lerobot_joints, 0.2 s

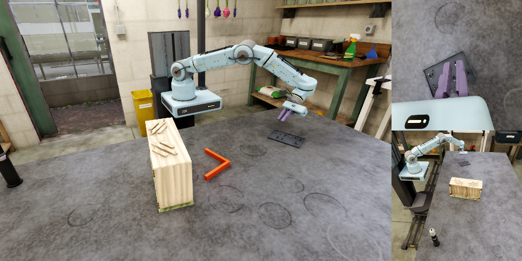R joints -32 67 13 57 -87 111 -80, 621 271 95, 11 -74 -66, -99 -16 2, 10. Torso joints 489. Base. Camera 1268 -449 521, -81 35 -48, 41 91 -2
{"j1.pos": -32.2, "j2.pos": 67.1, "j3.pos": 12.7, "j4.pos": 56.5, "j5.pos": -87.4, "j6.pos": 111.3, "j7.pos": -80.5, "grip.pos": 14, "t1.pos": 488.6, "forward.pos": 0.0, "left.pos": 0.0, "turn_left.pos": 0.0}

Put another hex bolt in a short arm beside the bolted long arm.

{"j1.pos": -37.4, "j2.pos": 73.7, "j3.pos": 9.3, "j4.pos": 48.8, "j5.pos": -90.5, "j6.pos": 112.0, "j7.pos": -83.9, "grip.pos": 14, "t1.pos": 488.6, "forward.pos": 0.0, "left.pos": 0.0, "turn_left.pos": 0.0}
